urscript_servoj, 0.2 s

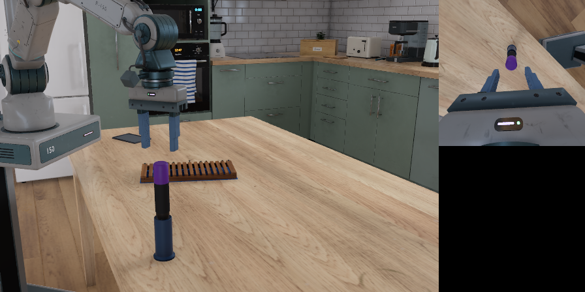R joints 41 46 23 72 -18 66 -101, 610 -295 260, 0 0 -100, -99 11 0, 56. Torso joints 565. Base. Camera 990 -1156 513, -27 93 -27, 96 28 0
servoj([0.7207, 0.8034, 0.4033, 1.2502, -0.3146, 1.1490, -1.7564])
rq_move(125)
set_torso([0.565])
set_base([0.000, 0.000, 0.0000])

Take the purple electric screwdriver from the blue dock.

servoj([0.7208, 0.8075, 0.4032, 1.2523, -0.3164, 1.1434, -1.7595])
